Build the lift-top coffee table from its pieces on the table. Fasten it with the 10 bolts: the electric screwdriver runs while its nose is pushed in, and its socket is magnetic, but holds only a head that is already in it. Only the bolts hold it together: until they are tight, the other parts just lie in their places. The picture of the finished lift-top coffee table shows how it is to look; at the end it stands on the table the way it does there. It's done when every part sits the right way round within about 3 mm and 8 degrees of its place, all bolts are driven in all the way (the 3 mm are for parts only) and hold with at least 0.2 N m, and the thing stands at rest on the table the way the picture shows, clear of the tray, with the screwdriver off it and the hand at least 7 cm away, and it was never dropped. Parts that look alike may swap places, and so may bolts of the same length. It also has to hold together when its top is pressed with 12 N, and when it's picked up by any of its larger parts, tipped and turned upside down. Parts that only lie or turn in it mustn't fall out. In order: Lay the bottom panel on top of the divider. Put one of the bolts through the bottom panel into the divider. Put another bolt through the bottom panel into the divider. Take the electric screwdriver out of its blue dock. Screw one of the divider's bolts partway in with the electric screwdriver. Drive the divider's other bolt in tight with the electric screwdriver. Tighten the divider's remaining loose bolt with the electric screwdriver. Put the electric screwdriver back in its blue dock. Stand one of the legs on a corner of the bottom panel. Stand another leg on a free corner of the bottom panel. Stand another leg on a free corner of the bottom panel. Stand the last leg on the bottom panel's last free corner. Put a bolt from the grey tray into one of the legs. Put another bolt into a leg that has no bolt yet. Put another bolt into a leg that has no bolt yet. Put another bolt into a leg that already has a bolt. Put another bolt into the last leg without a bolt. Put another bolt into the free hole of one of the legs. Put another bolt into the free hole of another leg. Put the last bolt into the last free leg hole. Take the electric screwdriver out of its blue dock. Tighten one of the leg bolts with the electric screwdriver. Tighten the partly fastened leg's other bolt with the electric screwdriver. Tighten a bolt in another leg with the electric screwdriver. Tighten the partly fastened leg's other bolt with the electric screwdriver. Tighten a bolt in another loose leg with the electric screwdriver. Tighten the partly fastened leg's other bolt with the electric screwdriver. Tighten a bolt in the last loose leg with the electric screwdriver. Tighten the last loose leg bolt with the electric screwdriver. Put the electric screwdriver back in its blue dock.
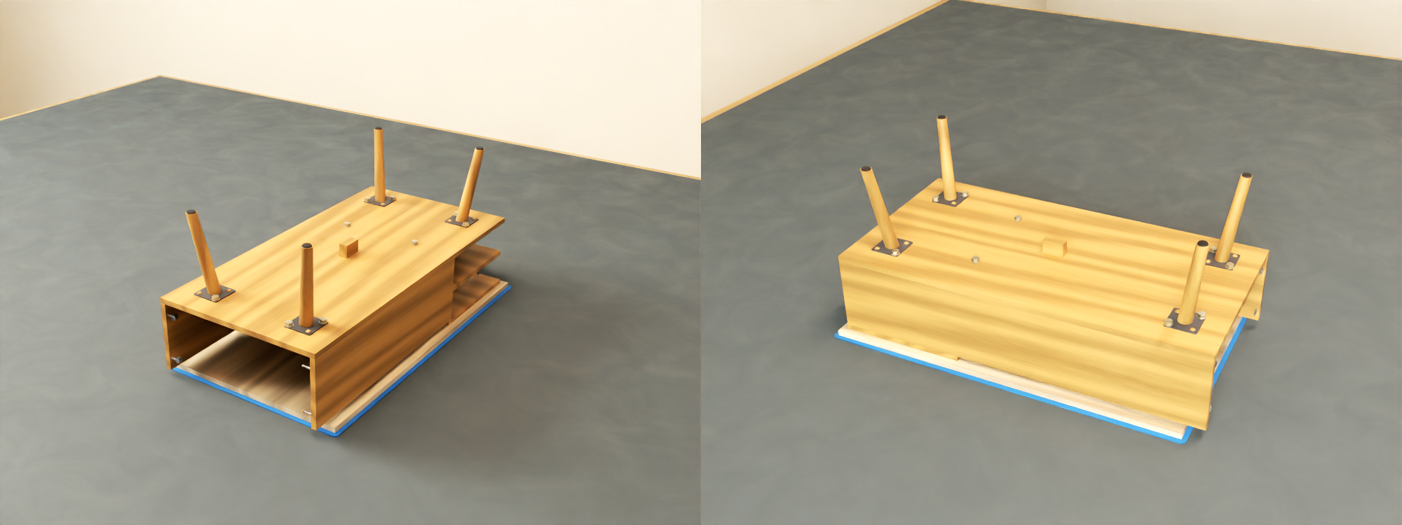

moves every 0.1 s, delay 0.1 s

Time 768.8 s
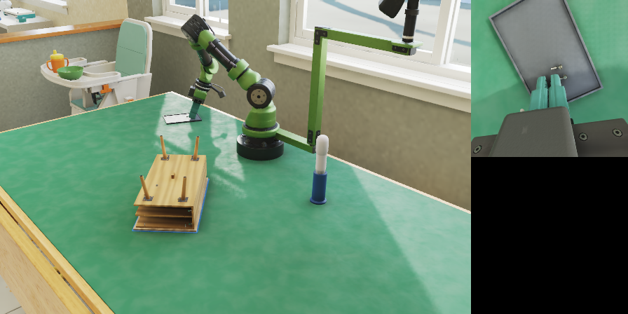C525 R455679725465594499498500600006e467576665

Re516488509
Re518487510
Re517489510
R500497500
R500494500
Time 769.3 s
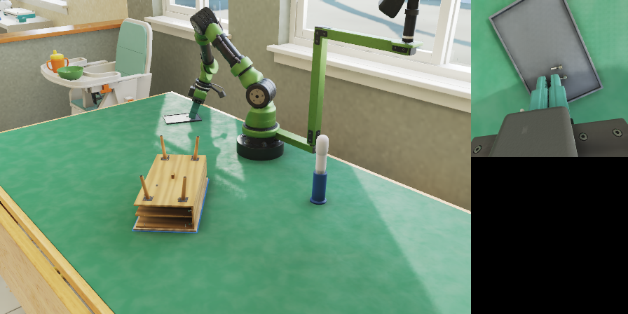C525 R455678725466594499498500600006e475570669

R499490498
R498488496499500500500
R493489485495502500500
R486491471491503500500e500495483
R481491458489503500500
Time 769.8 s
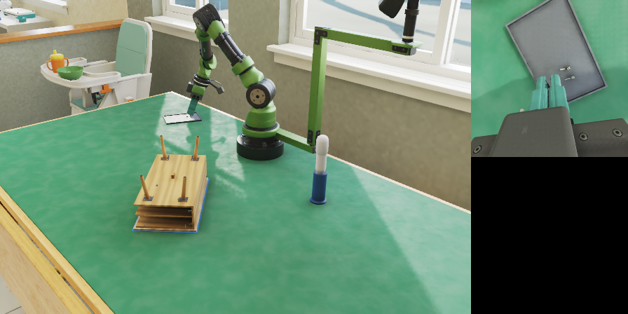C525 R452673719465594494501507600006e477567664

R480490450487503499500
R483488447486503497500
R486488446487503496500
R488489445488502495500
R491490444488501494500e508493476
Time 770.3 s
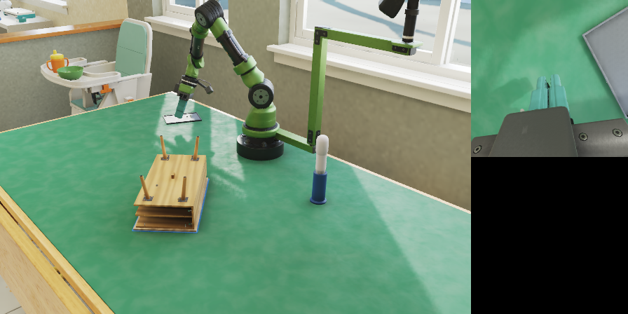C525 R443667690470592475508529595006e481561651

R494491445489501492500
R497492446491501490500
R500493446493500488500
R503493446495499487500
R506493446498500485500
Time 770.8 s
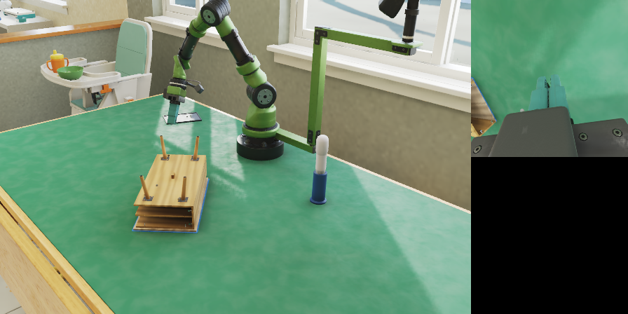C525 R442663661487591462515540590006e487558638

R508494447501500485500
R511494449504500485500e517497474
R513494451507500486500
R514494452511500488500
R515494453514501490500
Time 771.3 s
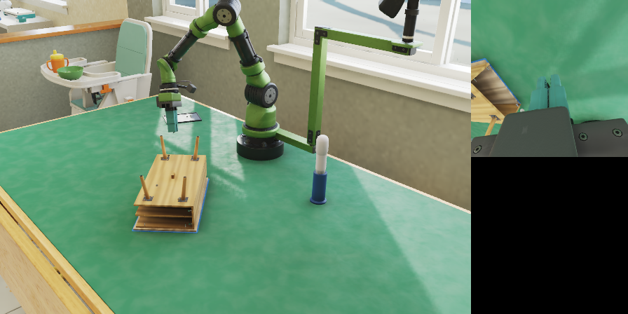C525 R448659633512595472524525594006e497556625

R516493454517502493500
R516493453518502497500
R514492452518503502500e532501478
R512492452517503507500
R511493451515504511500
